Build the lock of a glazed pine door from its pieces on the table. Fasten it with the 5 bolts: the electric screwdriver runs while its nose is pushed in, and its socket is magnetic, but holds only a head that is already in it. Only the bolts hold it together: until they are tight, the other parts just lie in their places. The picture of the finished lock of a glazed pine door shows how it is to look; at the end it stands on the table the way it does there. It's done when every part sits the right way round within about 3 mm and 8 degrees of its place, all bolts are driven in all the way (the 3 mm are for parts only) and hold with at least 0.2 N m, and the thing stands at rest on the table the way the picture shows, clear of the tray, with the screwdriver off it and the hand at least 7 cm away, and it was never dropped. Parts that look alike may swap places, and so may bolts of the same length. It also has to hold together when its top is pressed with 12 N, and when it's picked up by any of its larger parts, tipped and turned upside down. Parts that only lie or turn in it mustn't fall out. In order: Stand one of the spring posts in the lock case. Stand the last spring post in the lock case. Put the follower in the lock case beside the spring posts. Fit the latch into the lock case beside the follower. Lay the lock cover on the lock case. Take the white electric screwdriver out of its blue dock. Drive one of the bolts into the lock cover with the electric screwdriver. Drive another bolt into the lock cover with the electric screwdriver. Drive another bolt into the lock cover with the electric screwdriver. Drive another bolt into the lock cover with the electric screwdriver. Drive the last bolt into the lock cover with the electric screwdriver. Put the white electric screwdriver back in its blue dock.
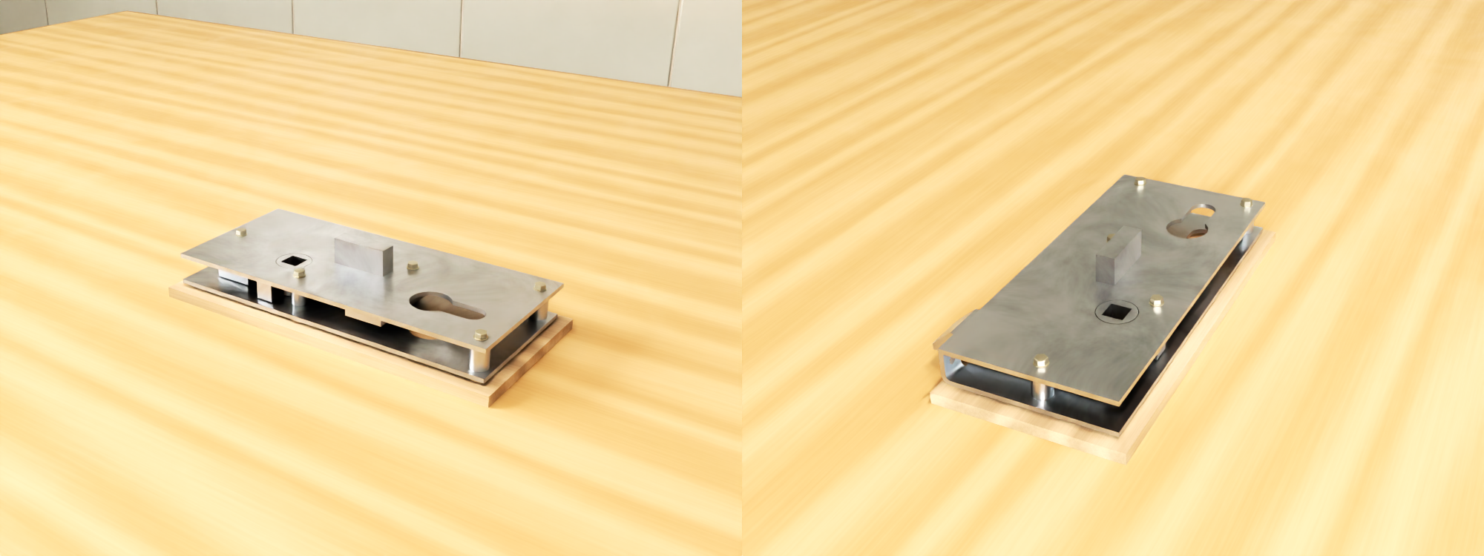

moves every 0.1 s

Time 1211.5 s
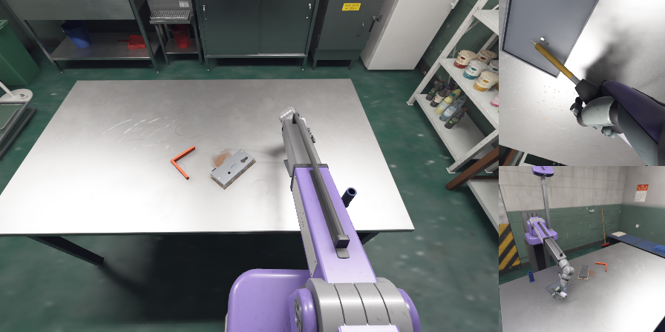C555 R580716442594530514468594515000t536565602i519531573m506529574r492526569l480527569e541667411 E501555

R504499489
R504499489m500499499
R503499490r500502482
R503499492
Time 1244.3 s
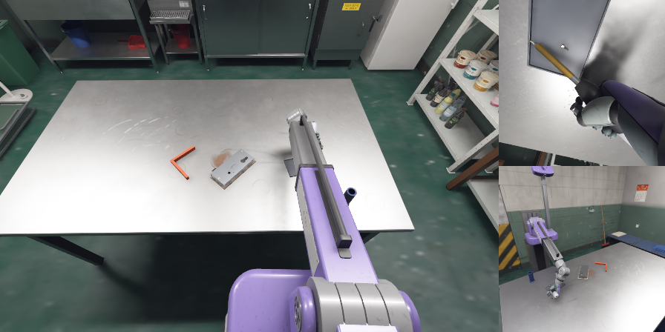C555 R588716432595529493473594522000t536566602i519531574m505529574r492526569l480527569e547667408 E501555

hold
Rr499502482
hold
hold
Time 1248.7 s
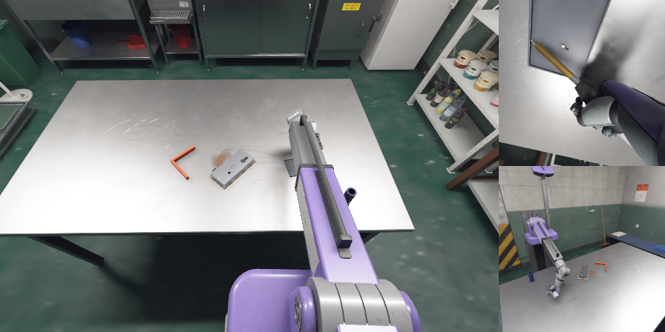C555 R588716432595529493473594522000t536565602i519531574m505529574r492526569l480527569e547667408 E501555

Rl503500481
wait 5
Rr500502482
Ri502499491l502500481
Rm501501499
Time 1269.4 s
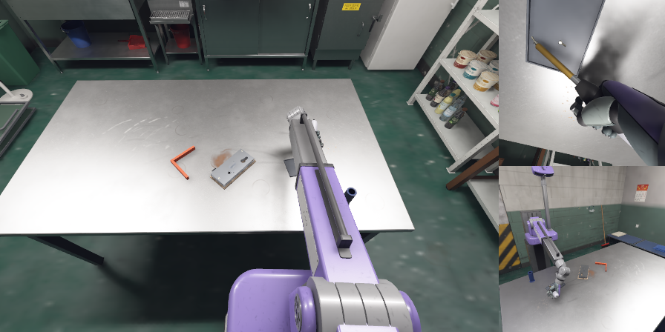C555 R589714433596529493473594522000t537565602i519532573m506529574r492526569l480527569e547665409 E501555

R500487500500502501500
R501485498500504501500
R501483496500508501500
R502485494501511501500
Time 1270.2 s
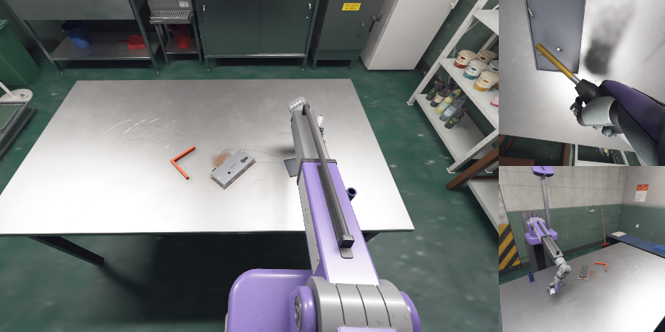C555 R589706429591529469480594528000t537565602i519531574m506529574r492526569l480527569e549659414 E501555

R497495487501520501500
R495495487501519501500
R495494486500519501500t497505498
R495492486500519501500r500502482
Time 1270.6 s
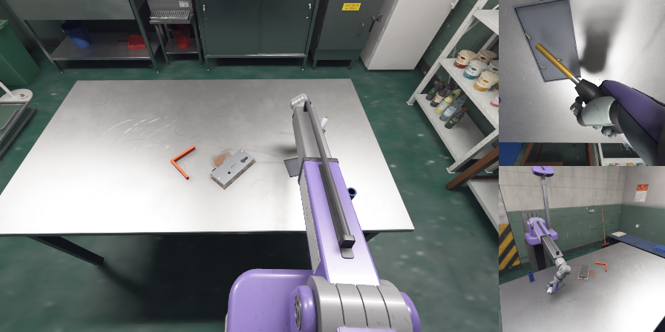C555 R586705423580529448487594533000t536565602i519531574m506529574r492526569l480527569e550657418 E501555

R496493487500518501500
R497494489501515500500
R498496492500511500500l502500482
R499497495500507500500
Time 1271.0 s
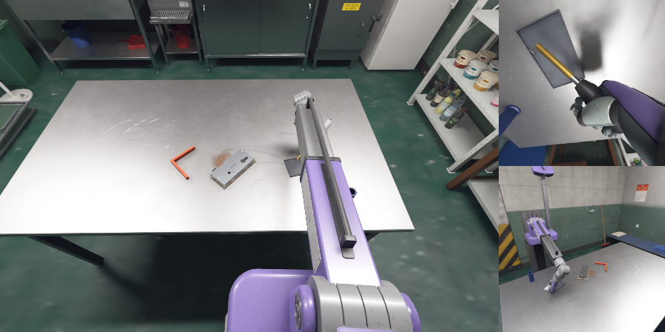C555 R584703418568529433494594534000t536565603i519531574m506529574r492526569l480527569e553656420 E501555

R500498498500504501500r499502483
Rt498505496
R501499499
hold
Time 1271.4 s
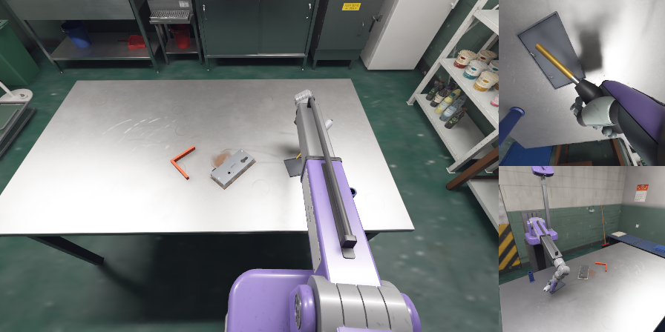C555 R584703418566529430495594534000t536565601i519531574m506529574r491526569l480527569e554656421 E501555

hold
Ri501499490l503500481
R500498499501500500500m499501499
hold
Rr500502482
Rt498504498
hold
Rm501500500
hold
Rm501499500
hold
hold
hold
hold
hold
Rr501502483
Rl503500481
hold
hold
hold
hold
Rm499500499r500502482
Ri500499491
hold
hold
Rr499502483
hold
Rm501500499
hold
hold
hold
Ri501498491
hold
hold
Rr500502482
hold
hold
hold
hold
hold
hold
Rr501502483
hold
Ri501499490
hold
hold
hold
Rm499500500r500502482
hold
hold
hold
hold
Rm501500500r499502483
Rl503500482
hold
hold
hold
hold
hold
hold
Rr500502482
hold
hold
Rm500500499
hold
hold
Ri502499491
hold
hold
hold
hold
hold
Ri501499491r501502483
hold
Rl502500482
hold
hold
Rr500502482
Ri500499491m499500499l503500482
hold
hold
hold
Rr499502483
Rm501500500
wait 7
Ri501498491r500502482
hold
hold
Rm500499499
hold
hold
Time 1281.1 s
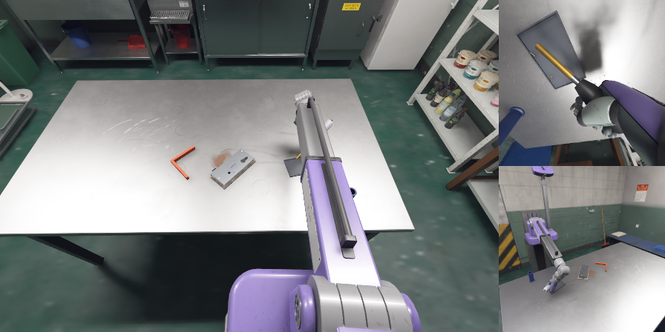C555 R584703418566529431495594534000t536565601i519531574m506529574r492526569l480527569e553656420 E501555

hold
hold
hold
hold
Rm500501500
Rr501502483
hold
Rl503500481
hold
hold
Rr500502482
hold
hold
Ri501499490
hold
Rm499499499
Rr499502483
Rt499505497
hold
hold
Rm501500499
hold
hold
hold
hold
Rm500501500r500502482
Rt498505498
Rl502500482
hold
hold
Ri501499491
Rt497505497
Rl503500482
Rm500499500
hold
hold
Rm500500499
Rl503500481
hold
Rt498505497
Rr501502483
hold
hold
hold
hold
Rr500502482
hold
hold
hold
hold
Rr499502483
hold
hold
hold
Ri500499491m500501500
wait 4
Rm500500499
Rr500502482
Rm500499499
Ri501498491
hold
hold
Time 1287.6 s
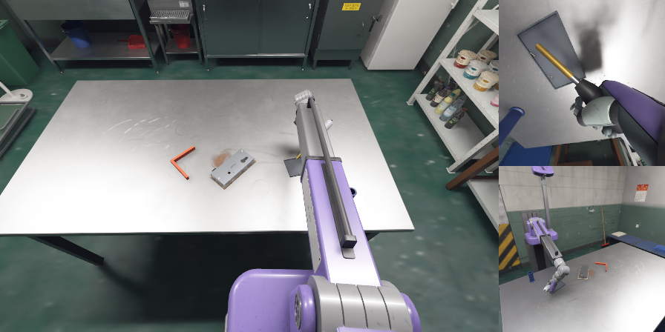C555 R584703418566529431495594534000t536565602i519531574m506529574r492526569l480527569e553656420 E501555

hold
Rl502500482
hold
hold
Rr501502483l503500482
hold
hold
hold
hold
hold
Rr500502482
hold
hold
hold
hold
Rr499502483
hold
hold
hold
Ri501499491
hold
hold
hold
Rr500502482l503500481
hold
hold
hold
hold
Rm500501500
hold
hold
hold
hold
Rm500499499r501502483
hold
hold
hold
hold
Rr500502482
Ri502499490
hold
hold
hold
hold
Ri501499490r499502483
hold
Rt497504496
hold
hold
Rt498504498i500499490
hold
hold
Rt498504499
Rl503500482
Rr500502482
Rt498504498
hold
Ri501499491
hold
hold
hold
hold
hold
Rr501502483
hold
hold
hold
hold
hold
Rt498505497r500502482
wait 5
Rr499502483
hold
Rm500501500
Ri502499491l502500482
hold
hold
Rm500499500
Rl503500482
Rr500502482
Ri501499491
hold
hold
hold
Rt499505497
hold
Ri500499491
hold
hold
R501500499
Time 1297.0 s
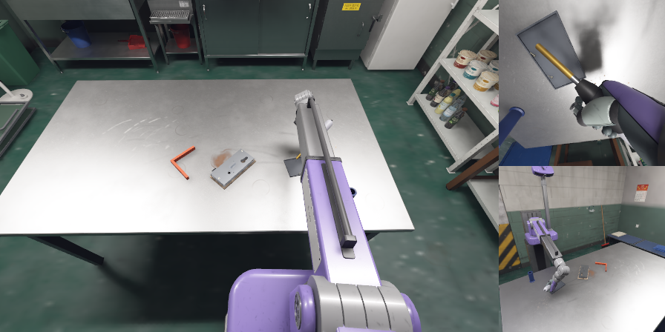C555 R584703418566529431495594534000t537565601i519532574m505529574r492526569l480527569e553656420 E501555

R502503497
R504506494501499501500t498505497r501502483
R505509491l503500481
R507512488
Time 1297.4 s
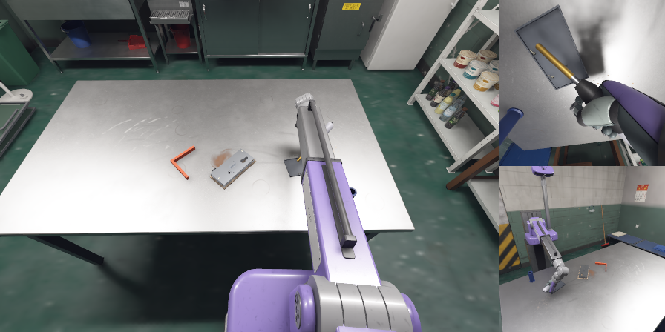C555 R586706416566529431495594534000t537565601i519532574m505529574r492526569l480527569e554658418 E501555

R508515486
R509516486
R508516487501499501500r500502482
R506514490t497505497
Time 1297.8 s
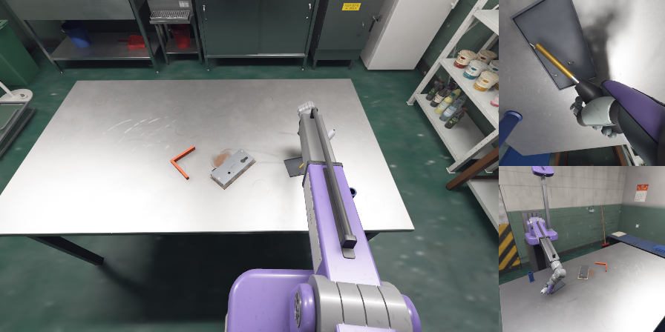C555 R589712411567529432494594534000t537565601i519532574m505529574r492526569l480527569e557663414 E501555

R504511493
R503508495
R502506497
R501504498r499502482
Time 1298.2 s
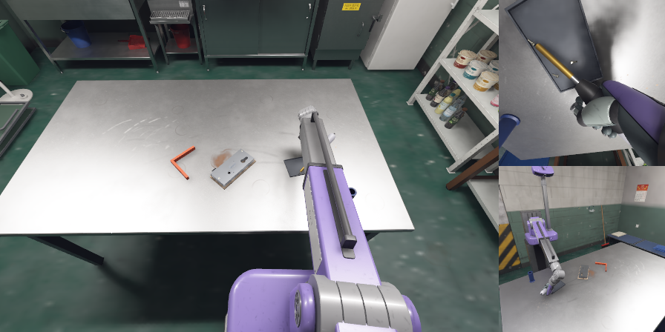C555 R590716410567529432494594534000t536566601i519532574m505529574r492526569l480527569e558667412 E501555

R500502499t498505498
R500501499
R501500500i501498491
R501500500
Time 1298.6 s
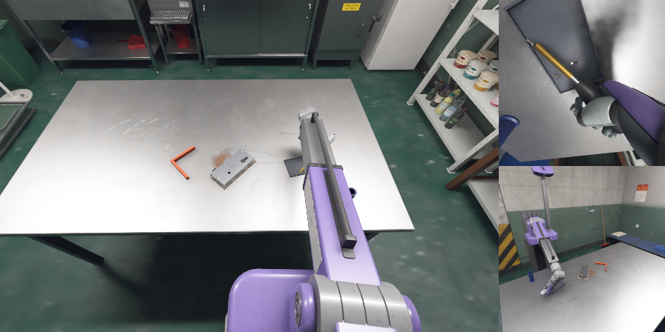C555 R590717410567530432493594534000t536565602i519531573m505529574r491526569l480527569e558667412 E501555

hold
hold
hold
hold
Rt498506496r500502483
hold
hold
hold
hold
hold
Ri501499491r501502482
hold
hold
hold
hold
hold
Rr500502482
hold
Rl503500482
hold
hold
hold
hold
Rr499502482
hold
Rl502500482
hold
hold
hold
Ri502499491
hold
Rr500502483
Rl503500481
hold
hold
Ri501499491
Rr500502482
hold
hold
hold
hold
Ri500500490
hold
hold
Rl503500481
Ri501499491
hold
Rr501502483
hold
hold
hold
hold
Rr500502482
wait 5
R501498498
R500497497r499502482
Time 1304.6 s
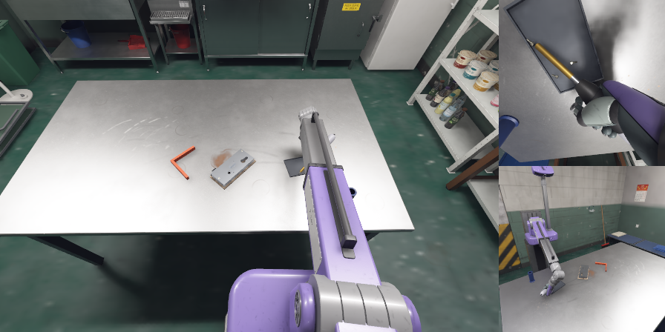C555 R590717410567530432493594534000t536565602i519532573m505529574r492526569l480527569e559667412 E501555

R500496496
R499496496
R499496496501500499500
R499497496501501499500
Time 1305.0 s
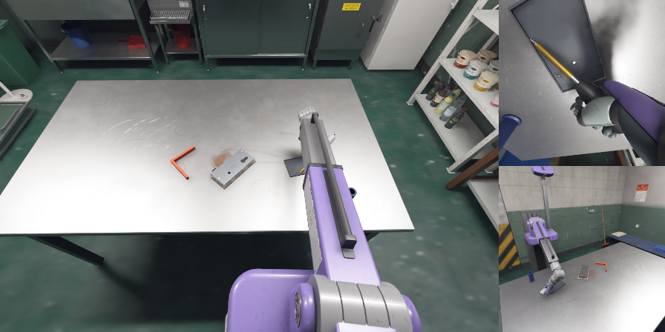C555 R590716408567529432494594535000t536566602i519532573m505529574r491526569l480527569e558667411 E501555

R501498495501503500500
R501499494501504500500
R500499495
R498500497
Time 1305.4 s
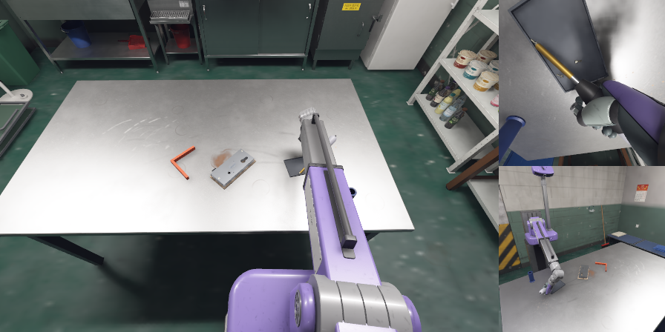C555 R589716407565529429496594535000t536566602i519532573m505529574r491526569l480527569e558667410 E501555

R498500498500500501500r500502483
R498500499
hold
hold
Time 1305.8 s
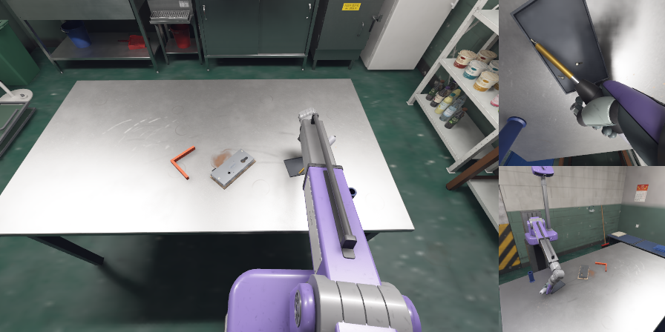C555 R589716407564529429495594535000t536565601i519531574m505529574r491526569l480527569e558667410 E501555

hold
Ri501498492
hold
hold
hold
hold
hold
hold
Rr501502482
hold
hold
hold
hold
Rr500502482
Rt498505497
Ri501499491
hold
hold
hold
hold
Rr499502482
Rl502500482
hold
hold
hold
hold
hold
Rl503500481
Rr500502482
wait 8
Rr501502482
hold
Rl503500481
Rt498505498i501498491
hold
hold
Rr500502482
hold
hold
Rt497505496
hold
Rr499502483
Rt498505497
hold
hold
hold
Ri501499491
hold
hold
Rr500502482
R500499499
R499499499
R497499498
R495499498
R494499498
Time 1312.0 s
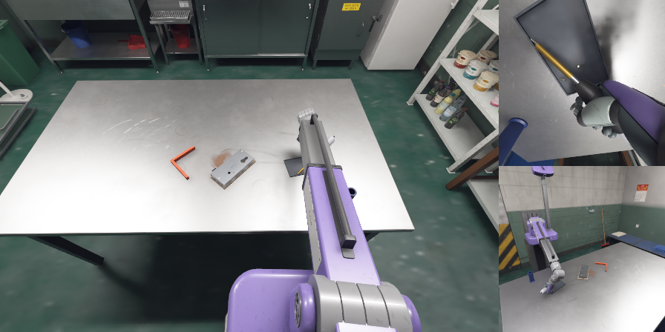C555 R587716406564529429495594534000t536565601i519531574m505529574r492526569l480527569e557667410 E501555

R493498498t498505498
R493498498
R492498497
R492498497
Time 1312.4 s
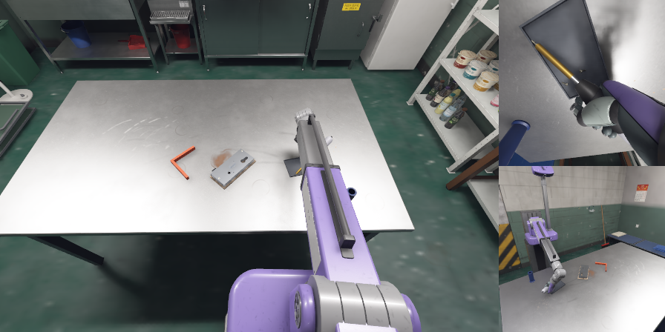C555 R585716406564529429495594534000t536565602i519531574m505529574r492526569l480527569e555667409 E501555

R493499497r501502483
R495499498
R497499499
R498499500
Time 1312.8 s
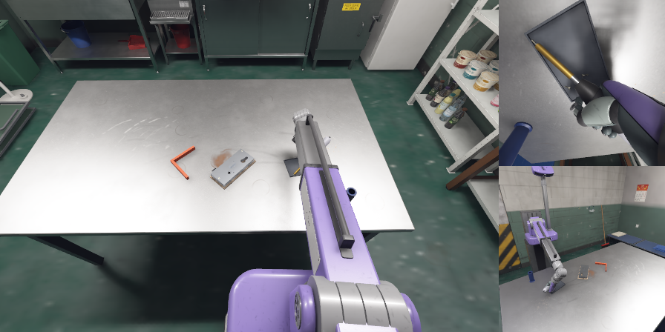C555 R583716405564529429495594534000t536565602i519531574m505529574r492526569l480527569e553667409 E501555

hold
Rt498506496
Rr500502482
hold
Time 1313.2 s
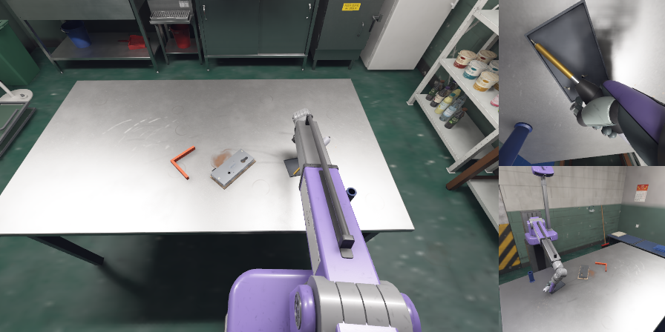C555 R583716405564529429495594534000t536565602i519531574m505529574r492526569l480527569e553667409 E501555

hold
hold
hold
Rr499502482
hold
hold
hold
hold
hold
hold
hold
Rr500502482
hold
hold
Rt498505497
hold
Ri500499490
hold
Rl503500482
hold
hold
Rr501502483
Ri501499491
hold
hold
hold
Rr500502482
hold
hold
hold
hold
hold
Rl502500482
Rr499502482
Ri501499491
hold
hold
hold
hold
Rl503500481
hold
Rr500502482
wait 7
Rr501502483
hold
hold
hold
Ri502499491l503500481
hold
R500498499r500502482
R501497499i501499491
R501497499501501499500
R502496499
R502497497501502500500
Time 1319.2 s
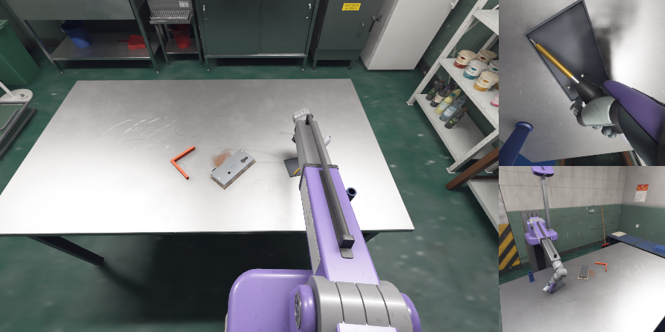C555 R583716405564529429496594535000t536565602i519531574m505529574r492526569l480527569e553667409 E501555

R503498495501504501500r499502482
R503500493501506501500
R503500492501507500500
R502499492501506500500
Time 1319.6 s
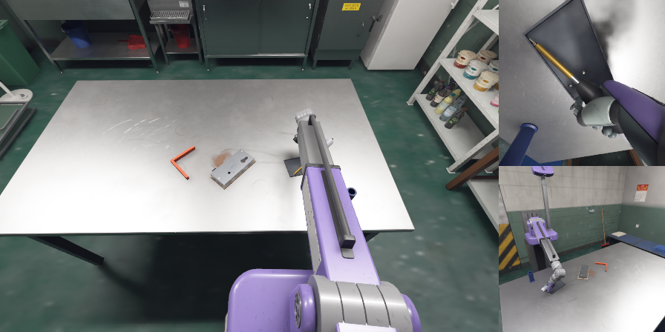C555 R584716403558529424499594535000t536565602i519531574m505529574r491526569l480527569e555667408 E501555

R501498493501505501500
R501499494501503501500i500499491
R500499496
R498500497500501500500
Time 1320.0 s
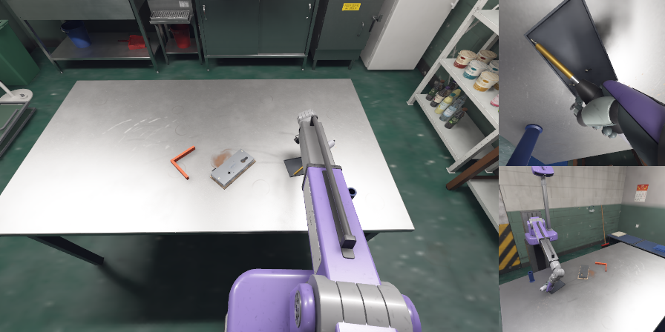C555 R584716401555530422500594535000t536565602i519531573m505529574r491526569l480527569e557667407 E501555

R497500498
R497500498
R497499499r500502483
R497499499
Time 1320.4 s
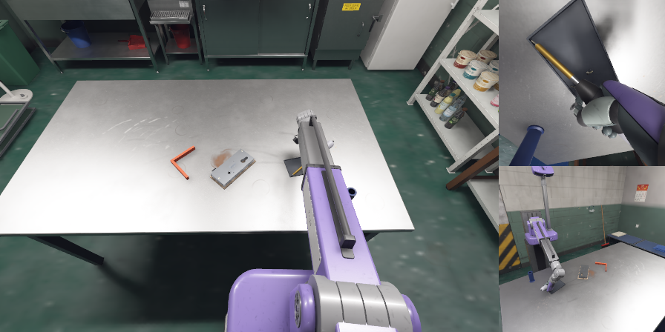C555 R582716401555529422499594535000t536565602i519531573m505529574r491526569l480527569e556667408 E501555

R498499499i501499491
R498499498
hold
hold
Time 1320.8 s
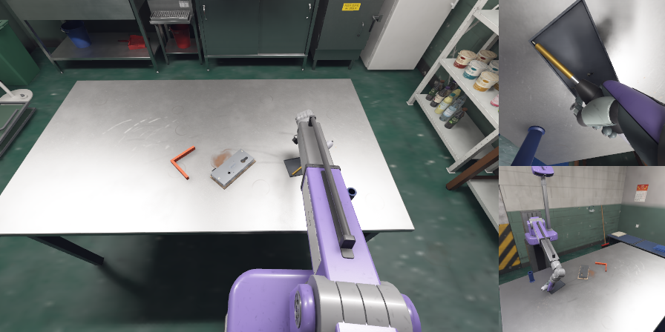C555 R582716400555529422499594535000t536565602i519531573m505529574r492526569l480527569e555667407 E501555

hold
hold
hold
Rr501502482
Rt498506497
hold
hold
hold
hold
Rr500502482
hold
hold
hold
hold
hold
Rr499502482
hold
hold
hold
hold
Rl502500482
Rt498506496
hold
Rr500502482
Rl503500482
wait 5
Rl503500481
Ri502499491
Rr501502482
hold
hold
Ri501499491
hold
hold
Rr500502482
hold
Rt497505497
Ri500499491
Rr499502483
hold
hold
R500498498
R500497498
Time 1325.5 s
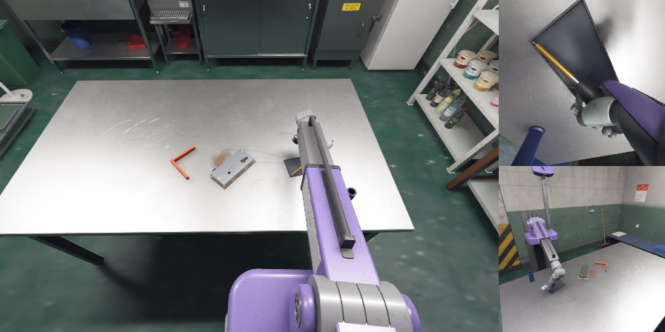C555 R582716400555529422499594535000t536565602i519532573m505529574r491526569l480527569e555667407 E501555

hold
R500497499
hold
R501496500r500502482
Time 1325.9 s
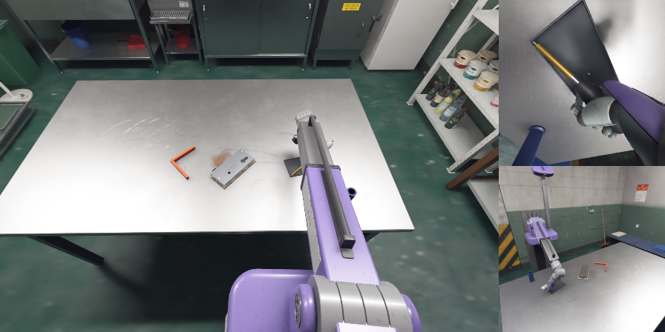C555 R581716400555529422500594535000t536566602i519532574m505529574r491526569l480527569e555667407 E501555

R502496501
R504495503i501499491
R504496503
R504496501
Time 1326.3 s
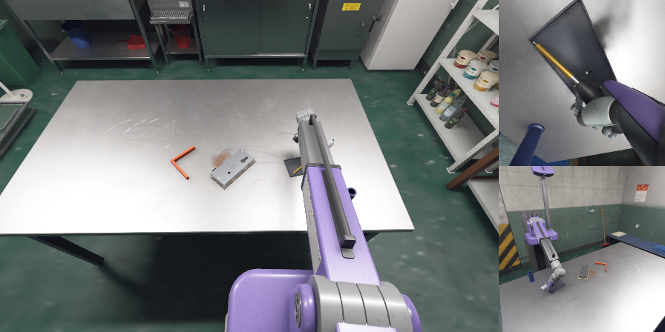C555 R582715401555529422500594535000t536566602i519532574m505529574r491526569l480527569e556666408 E501555

R503497500
Rt498504498
hold
hold
hold
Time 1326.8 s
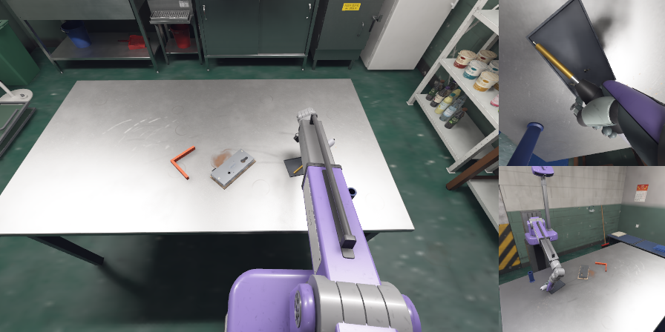C555 R583714401555529422500594535000t536565602i519532574m505529574r491526569l480527569e556666408 E501555

Rr501502482
hold
Ri502498491
hold
hold
hold
Rt498504498
Ri501499491r500502482
hold
hold
hold
Rr499502483
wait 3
Rt499505497i500499491
hold
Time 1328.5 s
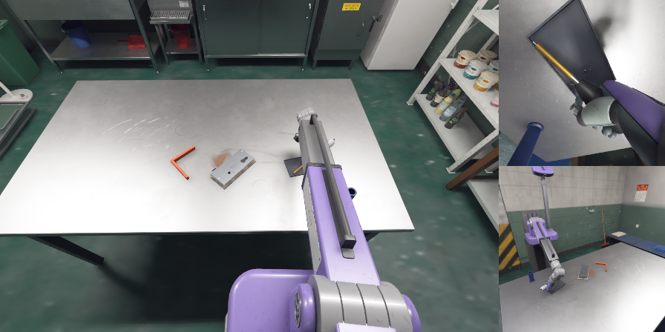C555 R583714401555529422500594535000t537565602i519531574m505529574r491526569l480527569e556666408 E501555

hold
Rt498505497
Rr500502482l502500482
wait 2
Rl503500482
Ri501499491
hold
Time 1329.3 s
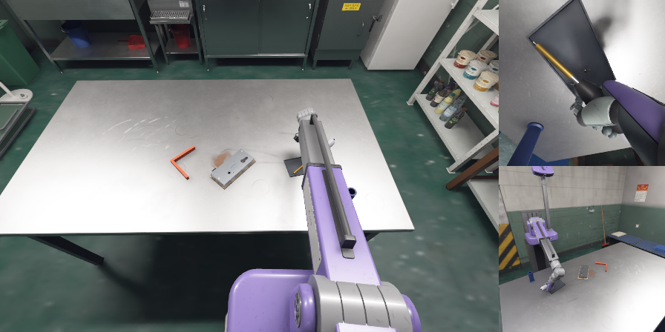C555 R583714401555529422500594535000t537565602i519531574m505529574r492526569l480527569e556666408 E501555

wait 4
Rr501502483
hold
hold
hold
Rt497505498
Rr500502482
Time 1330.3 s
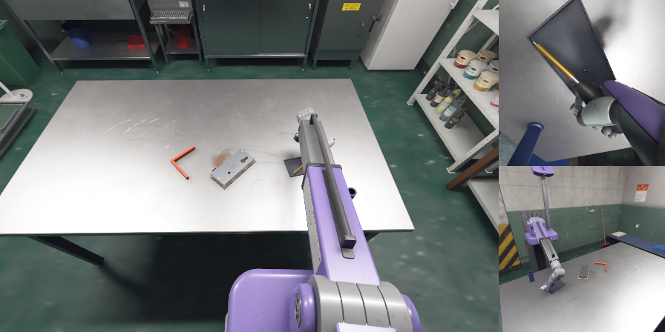C555 R583714401555529422500594535000t536565602i519531574m505529574r492526569l480527569e556666408 E501555

hold
hold
hold
hold
Rt498505496
Rr499502482l503500481
hold
hold
hold
hold
hold
hold
Rt498504498
Rr500502483
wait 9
Rr501502482
hold
hold
hold
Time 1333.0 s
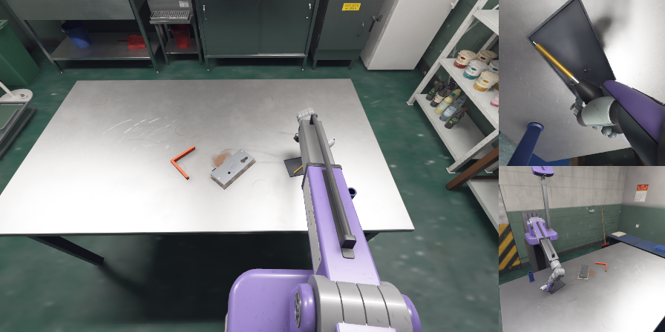C555 R583714401555529422500594535000t536566601i519531574m505529574r492526569l480527569e556666408 E501555

hold
hold
Rr500502482
hold
Rl503500482
hold
hold
hold
Rr499502482
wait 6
Ri501499490
